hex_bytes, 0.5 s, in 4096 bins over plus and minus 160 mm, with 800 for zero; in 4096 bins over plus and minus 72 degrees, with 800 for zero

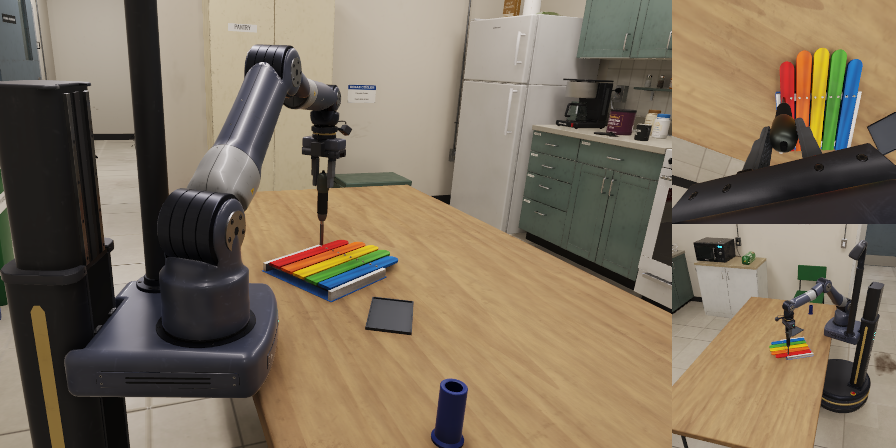R -24 307 1345, 1 100 0, 89 -1 -46, 34. Base. Camera 522, 1 30 95, 100 -4 0

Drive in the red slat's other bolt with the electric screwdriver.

805805816800800800FFD800800800
